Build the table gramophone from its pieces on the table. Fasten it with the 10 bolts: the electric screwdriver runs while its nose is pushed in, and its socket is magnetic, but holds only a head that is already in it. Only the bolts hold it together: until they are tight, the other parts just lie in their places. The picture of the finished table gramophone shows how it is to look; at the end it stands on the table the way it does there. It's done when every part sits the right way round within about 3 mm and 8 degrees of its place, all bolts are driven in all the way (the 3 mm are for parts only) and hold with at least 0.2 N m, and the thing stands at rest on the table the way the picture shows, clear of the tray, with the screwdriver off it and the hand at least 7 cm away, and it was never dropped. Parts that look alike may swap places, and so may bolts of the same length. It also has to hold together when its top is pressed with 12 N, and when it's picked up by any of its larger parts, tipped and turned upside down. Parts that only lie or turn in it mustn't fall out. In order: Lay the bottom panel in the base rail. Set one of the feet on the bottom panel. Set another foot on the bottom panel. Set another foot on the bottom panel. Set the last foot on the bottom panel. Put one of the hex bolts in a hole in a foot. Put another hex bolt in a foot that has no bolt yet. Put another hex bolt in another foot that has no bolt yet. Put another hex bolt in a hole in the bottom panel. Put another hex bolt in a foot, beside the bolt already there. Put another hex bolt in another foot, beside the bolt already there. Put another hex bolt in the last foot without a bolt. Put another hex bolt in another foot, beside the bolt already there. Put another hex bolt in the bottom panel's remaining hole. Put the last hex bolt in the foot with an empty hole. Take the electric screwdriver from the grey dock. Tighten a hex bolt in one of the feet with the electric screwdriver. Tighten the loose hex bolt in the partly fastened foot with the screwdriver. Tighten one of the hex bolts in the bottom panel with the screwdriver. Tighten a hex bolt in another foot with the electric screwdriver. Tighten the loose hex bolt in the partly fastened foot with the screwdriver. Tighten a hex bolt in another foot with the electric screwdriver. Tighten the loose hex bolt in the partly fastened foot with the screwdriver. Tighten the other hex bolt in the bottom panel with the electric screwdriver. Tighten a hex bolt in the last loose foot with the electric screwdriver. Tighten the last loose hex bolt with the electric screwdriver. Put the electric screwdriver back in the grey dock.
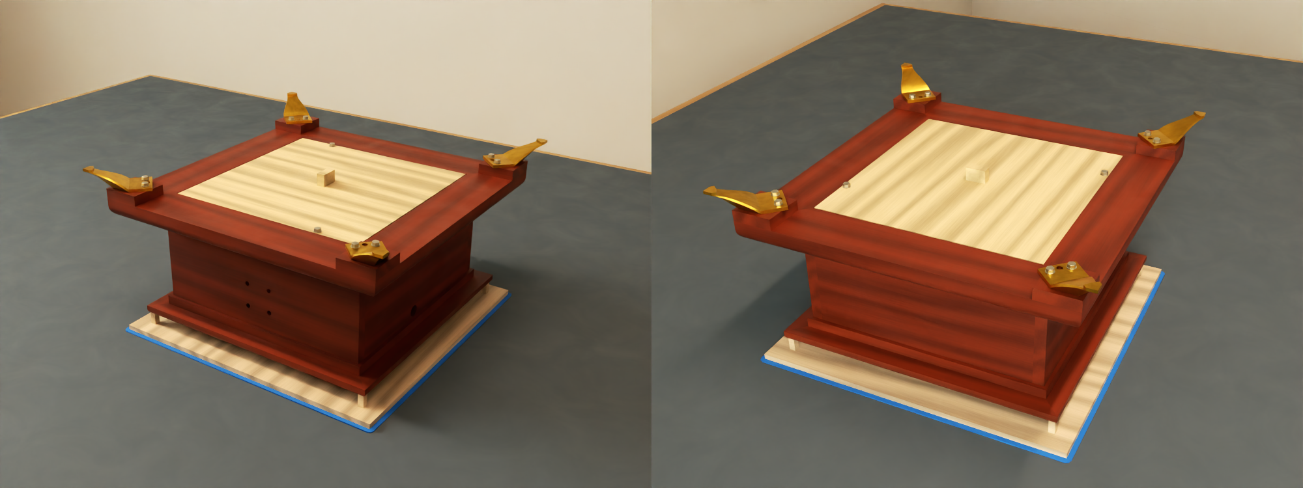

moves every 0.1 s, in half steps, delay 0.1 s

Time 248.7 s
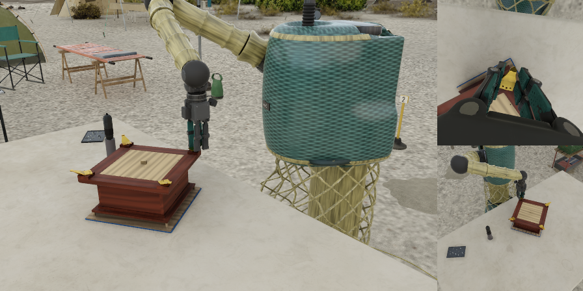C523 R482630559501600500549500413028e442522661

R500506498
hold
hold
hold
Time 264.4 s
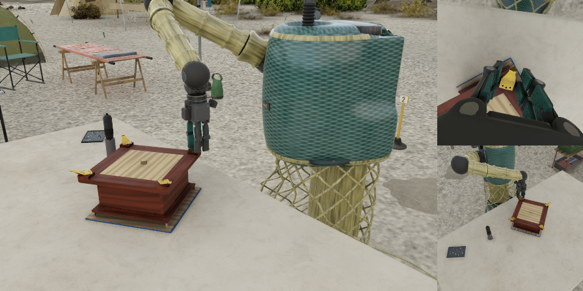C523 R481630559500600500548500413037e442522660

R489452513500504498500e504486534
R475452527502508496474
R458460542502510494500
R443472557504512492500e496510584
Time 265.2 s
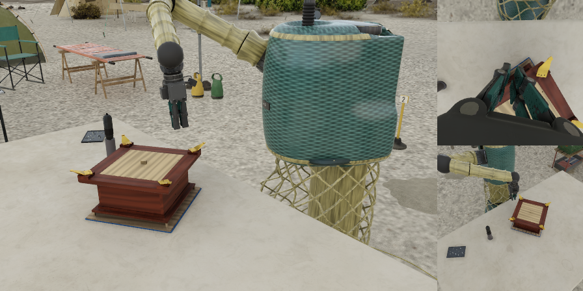C523 R463617578509600503535499406011e443522687

R426496576505518490500e507526587
R428498576505516490500
R428498576505516490500e512528577
R428496574504518492500
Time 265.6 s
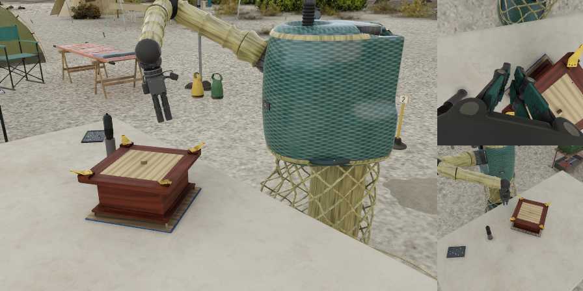C523 R447616595518598503522499403011e445528707

R428496572505518490500e513526565
R428494572505516490500
R428496574503516490500
R428494574503518490500e517526555
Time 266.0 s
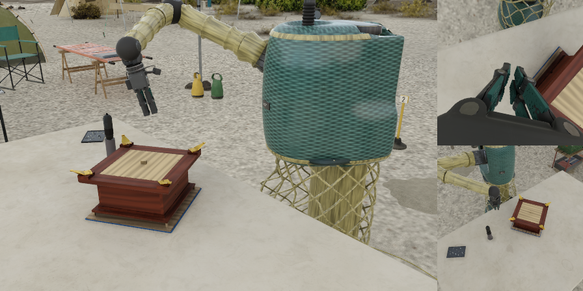C523 R432615611526597502509500400011e448534722

R428494574503518490500
R428496574503516490500
R428496574500516492500
R428500572500516492500e510526535
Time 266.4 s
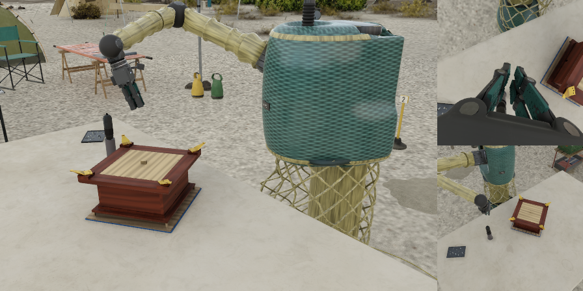C523 R417614628533594498496500400011e452539733

R426512572501518490500
R426528570501516490500
R428540570500516492500
R434546569500516492500
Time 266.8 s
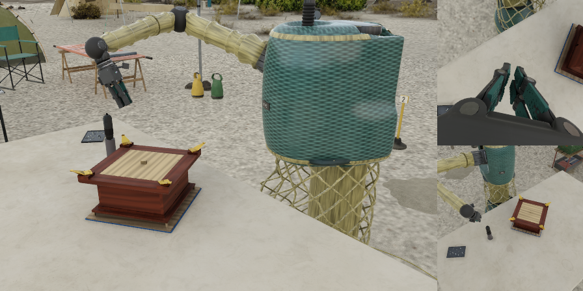C523 R401617645540591493484500401011e454545740

R437554565500514492500e494540508
R437558563498514492500
R437560563498514492500
R439556563498514494500
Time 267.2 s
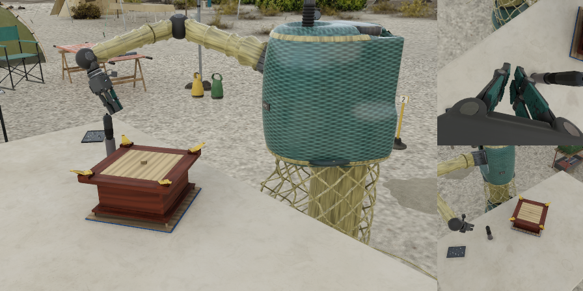C523 R387629659546588487472500404011e452553741

R443556559498514494500
R443556559498514494500
R441556561498514494500e481542485
R443558561498514494500
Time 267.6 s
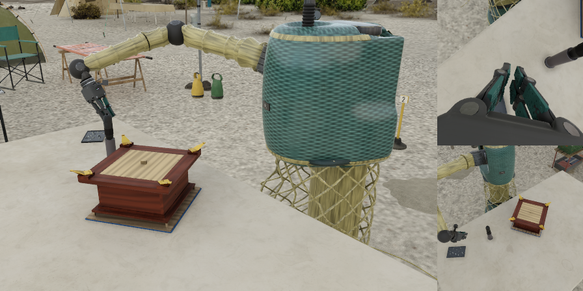C523 R374641673549585480462500407011e449560740

R447558561498514494500
R453554554498512494500
R460550542498510496500
R468544528498508498500
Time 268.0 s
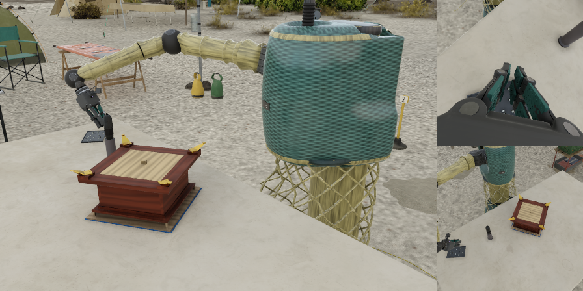C523 R363653687552581473453500412011e445569735

R481534513
R492524504
hold
hold
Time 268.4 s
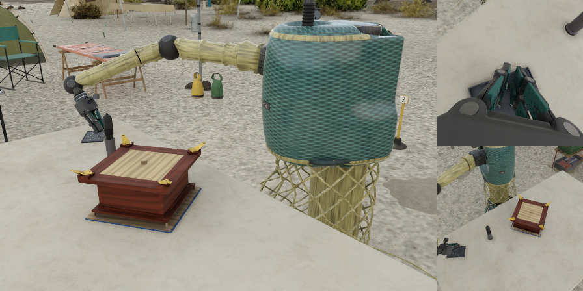C523 R360660690551581471451500413011e442575730

hold
hold
hold
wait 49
R498502500498500496500
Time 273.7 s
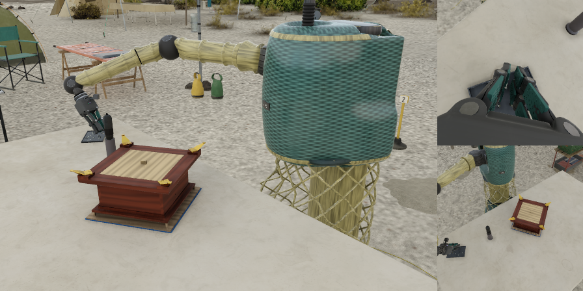C523 R360660690551581471451500413011e442575730

R496508500495500490500
R496512500495500488500
R496510500495500488500
R498508498494500492500
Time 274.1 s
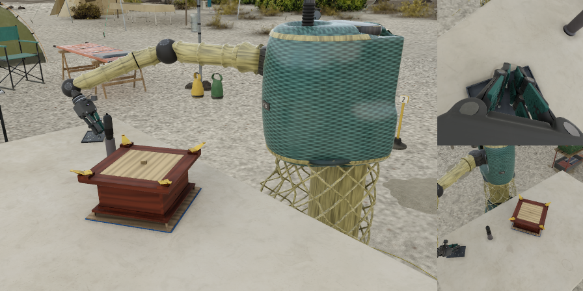C523 R359662690557576468451500413011e440579726

R500508500
R502508500
hold
R500502498
